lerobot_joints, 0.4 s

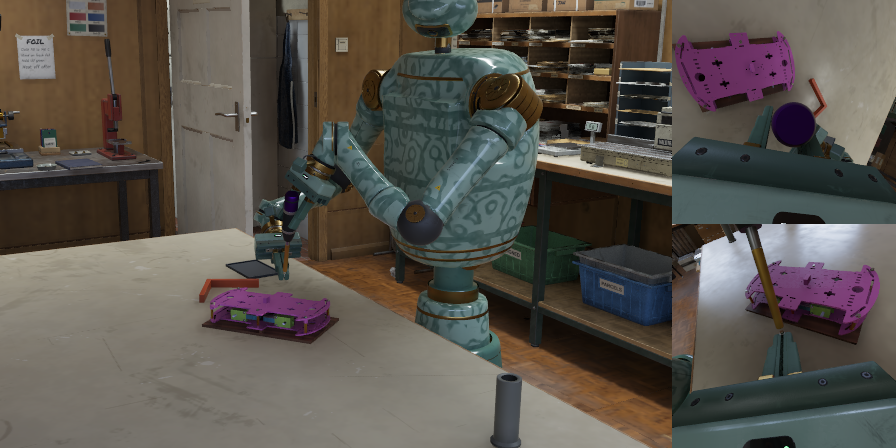R joints 7 39 -27 99 107 -58 122, 397 -139 68, 24 83 -50, 96 -27 0, 2. L joints 47 4 -60 113 68 -128 134, 420 -61 220, 42 -26 -87, 20 -91 37, 31. Torso joints 365. Base. Camera 1194 1558 626, -47 -85 -23, -88 48 1
{"right_j1.pos": 7.2, "right_j2.pos": 38.5, "right_j3.pos": -26.9, "right_j4.pos": 99.2, "right_j5.pos": 107.3, "right_j6.pos": -58.0, "right_j7.pos": 122.3, "right_grip.pos": 2, "left_j1.pos": 46.6, "left_j2.pos": 4.1, "left_j3.pos": -60.0, "left_j4.pos": 113.1, "left_j5.pos": 68.4, "left_j6.pos": -128.0, "left_j7.pos": 134.0, "left_grip.pos": 28, "t1.pos": 365.1, "forward.pos": 0.0, "left.pos": 0.0, "turn_left.pos": 0.0}

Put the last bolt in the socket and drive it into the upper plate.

{"right_j1.pos": 7.2, "right_j2.pos": 38.5, "right_j3.pos": -26.9, "right_j4.pos": 99.2, "right_j5.pos": 107.3, "right_j6.pos": -58.0, "right_j7.pos": 122.2, "right_grip.pos": 0, "left_j1.pos": 46.1, "left_j2.pos": 3.9, "left_j3.pos": -60.7, "left_j4.pos": 112.5, "left_j5.pos": 66.8, "left_j6.pos": -126.5, "left_j7.pos": 133.2, "left_grip.pos": 0, "t1.pos": 365.2, "forward.pos": 0.0, "left.pos": 0.1, "turn_left.pos": 0.0}
